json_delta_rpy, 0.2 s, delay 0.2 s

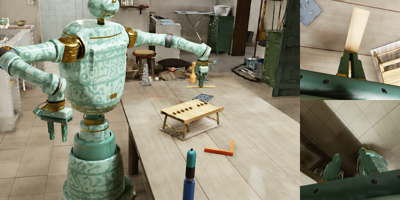R 337 -562 938, 0 0 -100, -96 -26 0, 44. L 467 461 926, 0 0 -100, 64 -77 0, 7. Base. Camera 1242 -1329 1507, -51 79 -34, 84 55 2

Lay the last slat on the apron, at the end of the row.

{"left": {"position": {"x": 31.5, "y": -30.9, "z": 3.4}, "rotation": {"roll": -0.1, "pitch": -0.1, "yaw": -14.6}, "grip": 0.00}}
